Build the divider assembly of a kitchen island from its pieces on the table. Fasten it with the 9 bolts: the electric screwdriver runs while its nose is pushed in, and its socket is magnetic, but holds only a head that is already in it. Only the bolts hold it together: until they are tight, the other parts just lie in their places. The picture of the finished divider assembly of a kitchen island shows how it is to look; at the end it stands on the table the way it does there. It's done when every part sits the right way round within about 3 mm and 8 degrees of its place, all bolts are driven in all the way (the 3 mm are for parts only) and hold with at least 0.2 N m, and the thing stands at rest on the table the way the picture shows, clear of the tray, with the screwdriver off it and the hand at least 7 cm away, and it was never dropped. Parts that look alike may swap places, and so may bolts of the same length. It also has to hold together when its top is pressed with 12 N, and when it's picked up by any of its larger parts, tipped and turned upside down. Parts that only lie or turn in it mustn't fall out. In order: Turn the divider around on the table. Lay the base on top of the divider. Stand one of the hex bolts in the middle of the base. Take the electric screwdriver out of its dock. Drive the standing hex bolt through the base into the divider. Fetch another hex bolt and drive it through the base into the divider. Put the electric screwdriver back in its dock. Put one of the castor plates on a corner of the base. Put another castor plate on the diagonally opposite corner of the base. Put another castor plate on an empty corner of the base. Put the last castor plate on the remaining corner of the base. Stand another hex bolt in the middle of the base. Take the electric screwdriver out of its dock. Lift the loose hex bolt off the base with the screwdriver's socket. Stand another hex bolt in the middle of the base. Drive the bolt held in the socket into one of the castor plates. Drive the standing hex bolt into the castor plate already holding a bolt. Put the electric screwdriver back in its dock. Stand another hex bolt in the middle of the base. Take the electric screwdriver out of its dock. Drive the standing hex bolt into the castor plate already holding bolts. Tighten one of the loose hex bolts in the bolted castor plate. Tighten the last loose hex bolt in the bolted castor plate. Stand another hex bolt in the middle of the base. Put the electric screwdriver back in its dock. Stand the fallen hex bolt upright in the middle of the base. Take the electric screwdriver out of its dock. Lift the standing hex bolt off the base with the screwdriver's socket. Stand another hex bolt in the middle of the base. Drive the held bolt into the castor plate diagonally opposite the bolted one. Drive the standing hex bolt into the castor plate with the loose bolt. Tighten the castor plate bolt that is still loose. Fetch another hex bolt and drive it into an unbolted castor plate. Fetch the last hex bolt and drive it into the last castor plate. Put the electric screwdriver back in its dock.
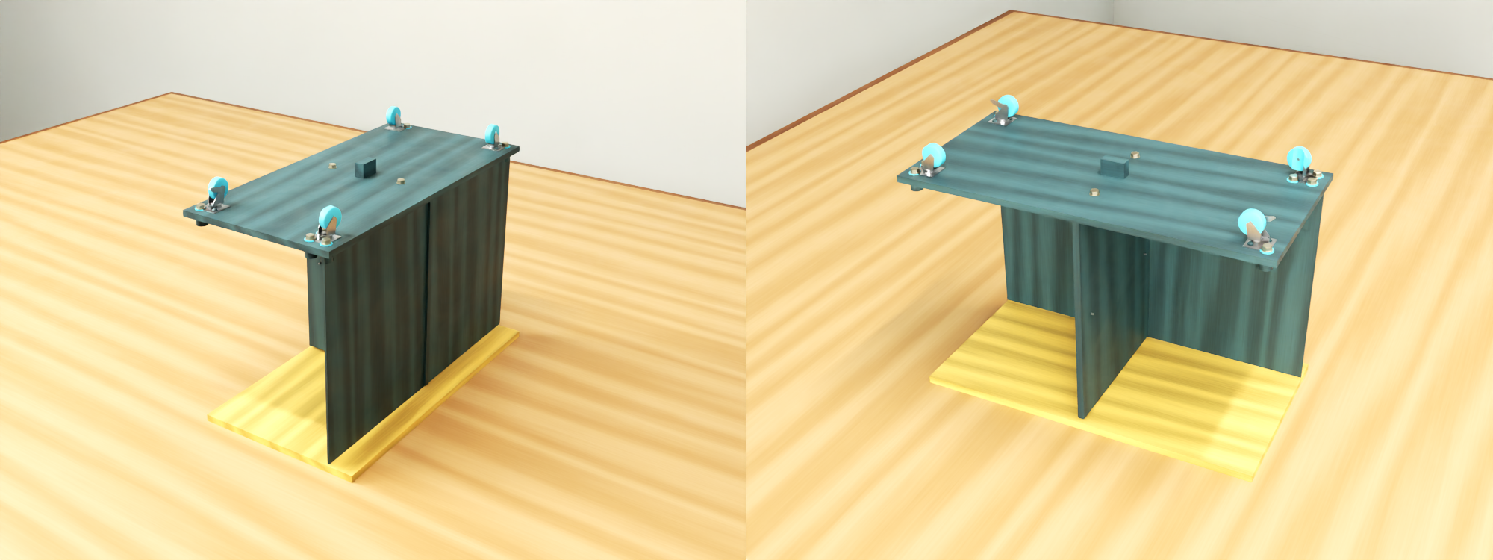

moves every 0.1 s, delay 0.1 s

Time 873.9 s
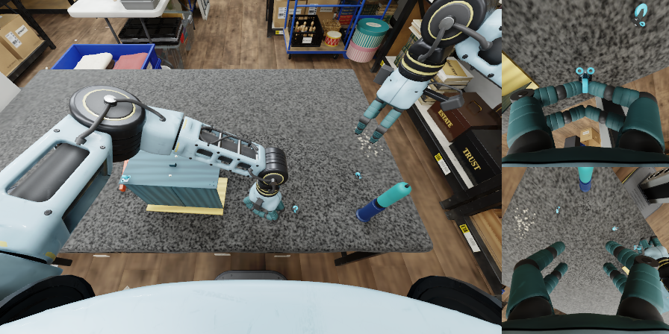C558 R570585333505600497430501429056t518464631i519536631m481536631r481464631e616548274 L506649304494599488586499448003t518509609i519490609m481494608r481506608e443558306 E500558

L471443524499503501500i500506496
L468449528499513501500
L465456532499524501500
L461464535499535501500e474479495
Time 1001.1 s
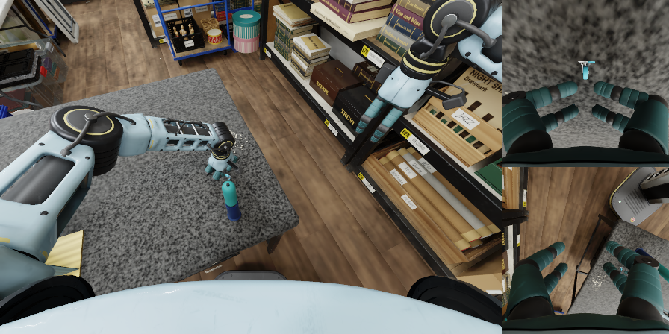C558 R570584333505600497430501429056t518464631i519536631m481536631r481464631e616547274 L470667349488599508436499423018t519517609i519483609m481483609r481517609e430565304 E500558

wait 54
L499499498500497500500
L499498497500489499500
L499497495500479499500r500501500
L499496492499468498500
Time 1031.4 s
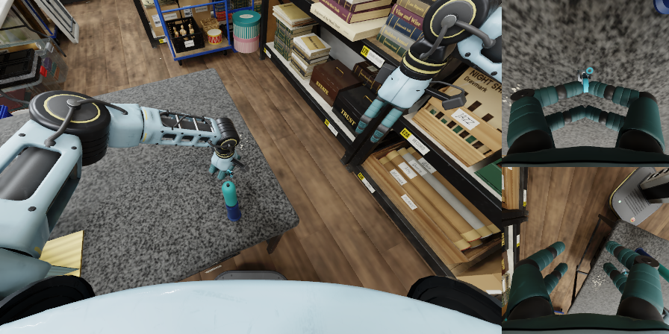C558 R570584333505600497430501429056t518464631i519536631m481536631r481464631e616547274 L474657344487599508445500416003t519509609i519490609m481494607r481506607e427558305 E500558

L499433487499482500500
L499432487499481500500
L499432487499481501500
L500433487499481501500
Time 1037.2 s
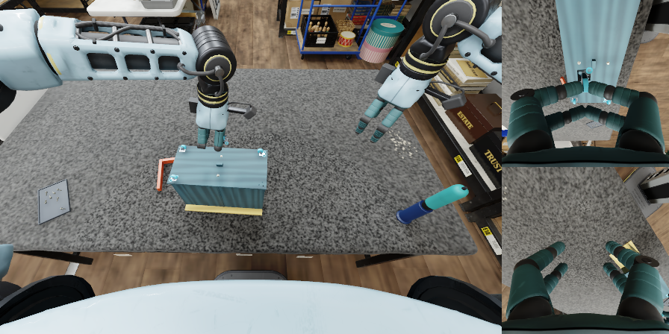C558 R570584333505600497430501429056t518464631i519536631m481536631r481464631e616547274 L474603334484599500493499400003t519509609i519490609m481494607r481506607e416529299 E500558

hold
L505500493
L513501487500500499500
L524503477499501498500
L534504470499501497500
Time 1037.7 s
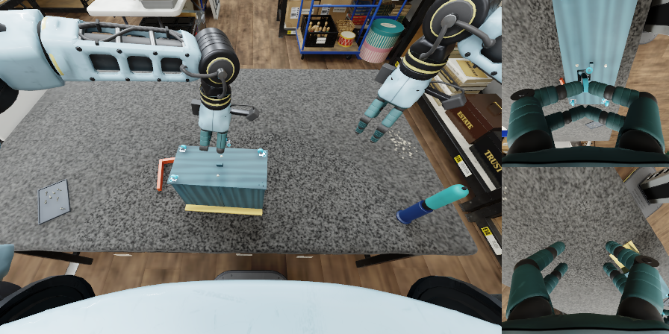C558 R571584333505600497430501429056t518464631i519536631m481536631r481464631e616547274 L477603332485599500493499400003t519509609i519490609m481494607r481506607e417529299 E500558

L539508465498501497500
L542512464498501497500
L539522467
L534530472499500498500
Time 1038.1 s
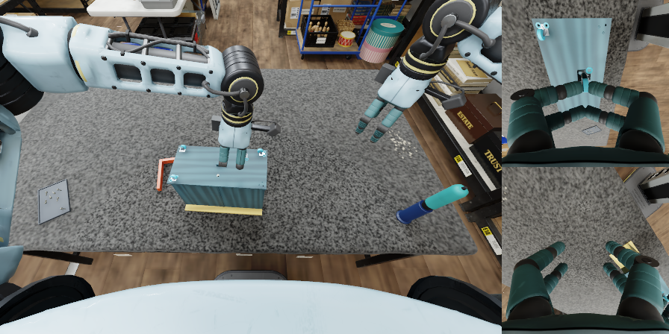C558 R570584333505600497430501429056t518464631i519536631m481536631r481464631e616547274 L489606321487599499492498400003t519509609i519490609m481494607r481506607e423530302 E500558

L525534479
L516534485
L508530491e513512504
L504526495
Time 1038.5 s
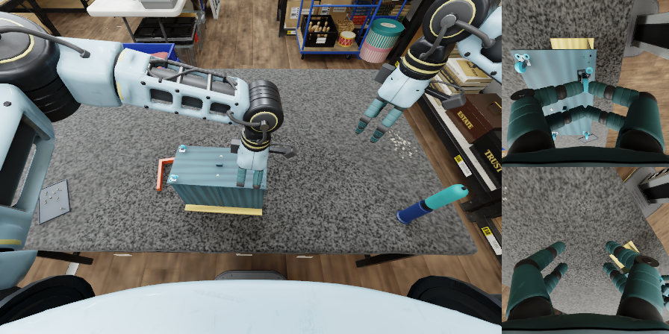C558 R570584333505600497430501429056t518464631i519536631m481536631r481464631e616547274 L497616315488599498492497400003t519509609i519490609m481494607r481506607e431534305 E500558

L500518497
L500510498
L499504499
hold
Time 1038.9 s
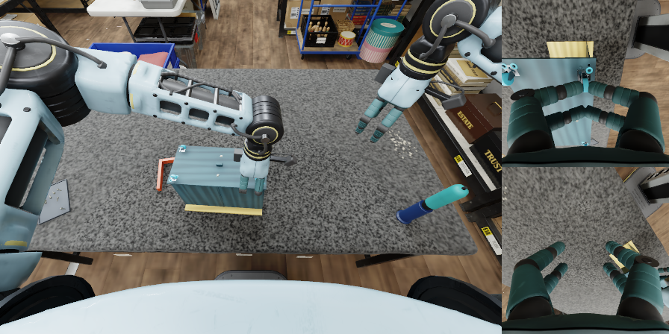C558 R570584333505600497430501429056t518464631i519536631m481536631r481464631e616547274 L498622314488599498492497400003t519509609i519490609m481494607r481506607e433537305 E500558

hold
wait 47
L499501499499501500500
L499502500498502501500
L500503500497503501500
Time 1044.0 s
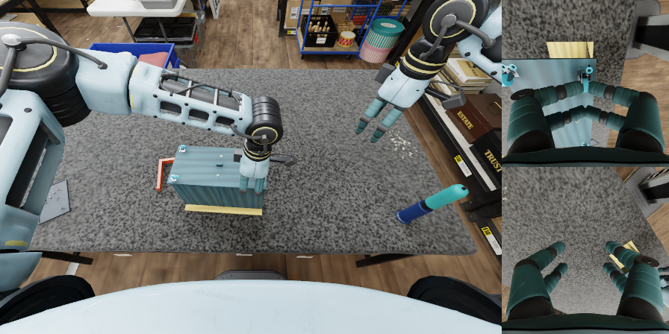C558 R570584333505600497430501429056t518464631i519536631m481536631r481464631e616547274 L498622314488599498492497400003t519509609i519490609m481494607r481506607e433537305 E500558

L500503500497504501500
L500503500497504501500
L499503500498503502500
L499502500498502501500
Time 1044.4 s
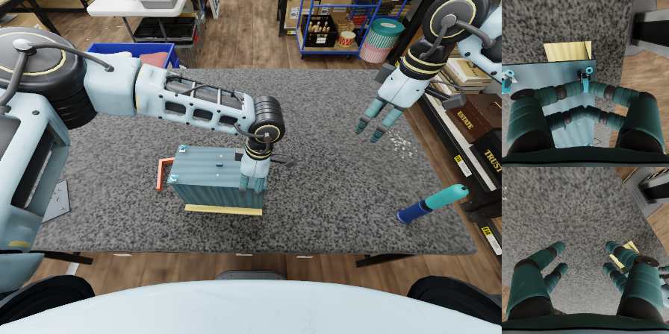C558 R570584333505600497430501429056t518464631i519536631m481536631r481464631e616547274 L498623315487599495488493401003t519509609i519490609m481494607r481506607e434539306 E500558

hold
L499500500500501500500
hold
L499500499
hold
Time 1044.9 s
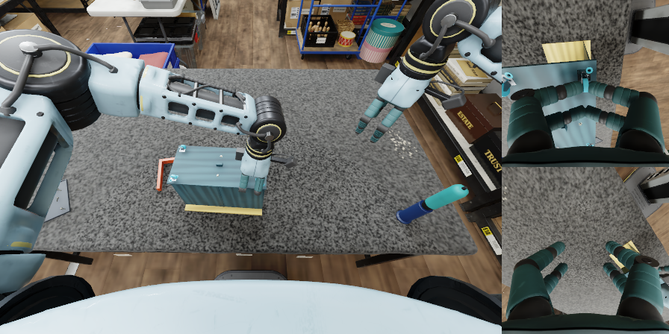C558 R570584333505600497430501429056t518464631i519536631m481536631r481464631e616547274 L498624315486599494486492401003t519509609i519490609m481494607r481506607e435539306 E500558

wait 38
L499500499
L499501499
L499502499
L499502499
hold
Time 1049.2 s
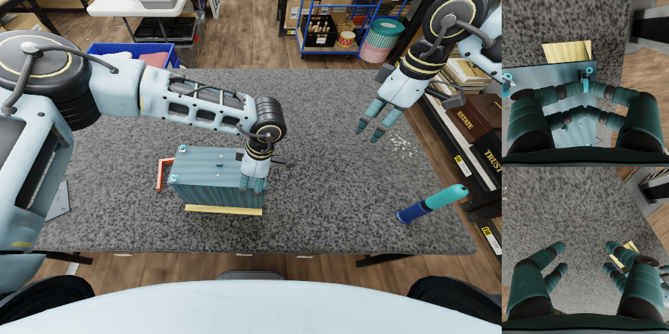C558 R570584333505600497430501429056t518464631i519536631m481536631r481464631e616547274 L498624315486599494486492401003t519509609i519490609m481494607r481506607e435539306 E500558

hold
hold
hold
hold
hold
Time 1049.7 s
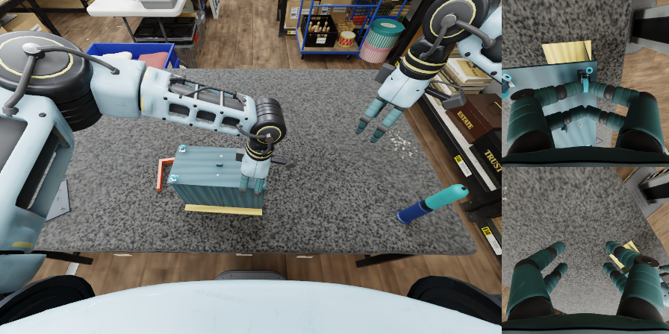C558 R570584333505600497430501429056t518464631i519536631m481536631r481464631e616547274 L498625315486599494486492401003t519509609i519490609m481494607r481506607e436540306 E500558

hold
L499500499
L499501499
hold
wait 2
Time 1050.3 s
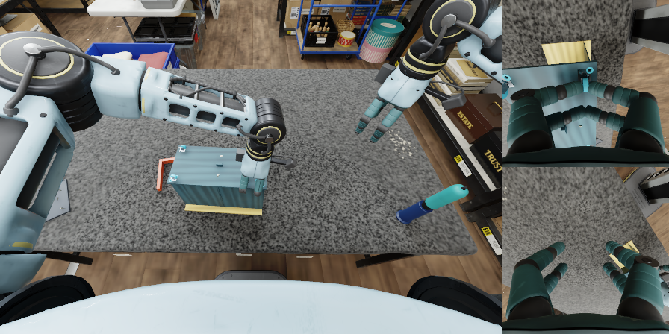C558 R570584333505600497430501429056t518464631i519536631m481536631r481464631e616547274 L498625315486599494486492401003t519509609i519490609m481494607r481506607e436540306 E500558

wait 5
L499500499
hold
hold
hold
hold
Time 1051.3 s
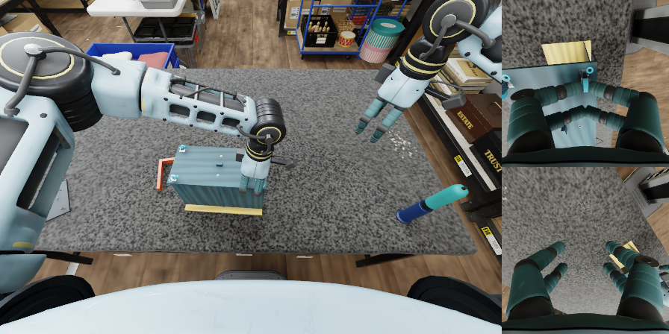C558 R570584333505600497430501429056t518464631i519536631m481536631r481464631e616547274 L498625315486599494486492401003t519509609i519490609m481494607r481506607e436540306 E500558

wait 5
L499501499
hold
hold
hold
L499500499
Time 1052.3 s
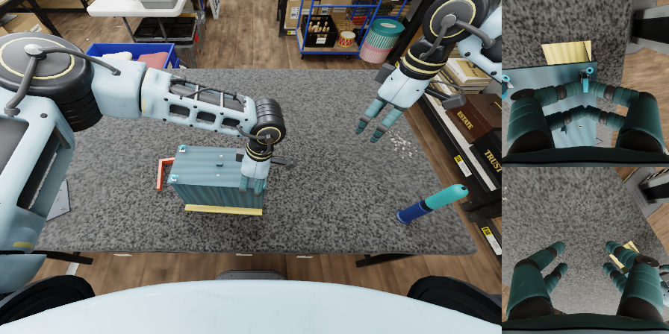C558 R570584333505600497430501429056t518464631i519536631m481536631r481464631e616547274 L498625315486599494486492401002t519509609i519490609m481494607r481506607e436540306 E500558

hold
hold
hold
hold
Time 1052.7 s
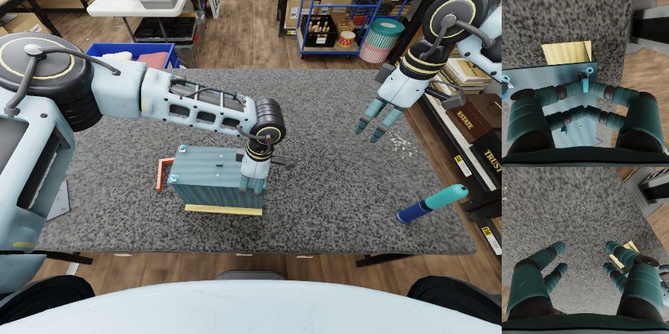C558 R570584333505600497430501429056t518464631i519536631m481536631r481464631e616547274 L498625315486599494486492401002t519509609i519490609m481494607r481506607e436540306 E500558

hold
hold
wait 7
L499501498500497500500
L499501496500494500500
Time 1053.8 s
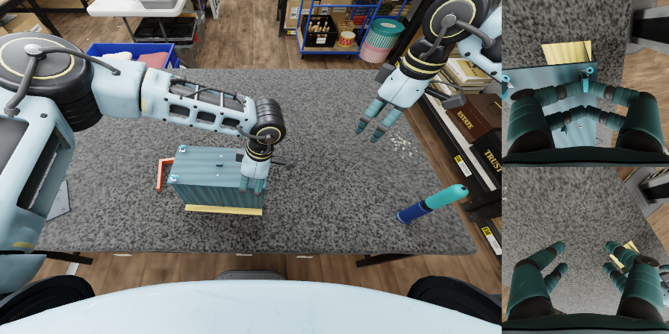C558 R570584333505600497430501429056t518464631i519536631m481536631r481464631e616547274 L498625315486599494486492401002t519509609i519490609m481494607r481506607e436540306 E500558

L499501496500494500500
hold
L499500499
L499501500
